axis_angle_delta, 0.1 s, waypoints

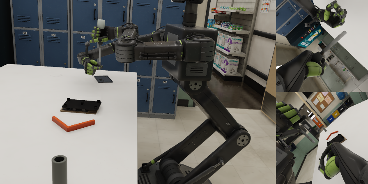R 423 -229 137, -80 57 -16, 58 82 1, 0, tips 18 40 106, 19 53 108, 7 45 64, -10 42 58, -22 41 52. L 498 -139 320, 92 38 -5, -37 91 16, 0, tips 35 -65 102, 20 -37 69, 5 -36 69, -9 -31 66, -21 -29 65. Base. Camera 553 1269 507, -22 -92 -31, -98 21 7

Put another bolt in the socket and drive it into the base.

right position: 0.3 1.6 0.4; rotation: 0.35 0.45 -0.82 10.1; thumb: 0.1 0.4 -0.3; index: 0.1 -0.3 -0.2; ring: 0.0 0.0 0.0; little: 0.0 0.0 0.0
left position: -0.1 0.0 0.1; rotation: -0.05 0.51 0.86 0.8; thumb: -0.1 -0.4 -0.3; index: 0.2 -0.8 -1.3; middle: 0.1 -0.7 -1.2; ring: 0.0 -1.1 -1.7; little: -0.2 -1.1 -1.9
base: 0.0 -0.1 0.1
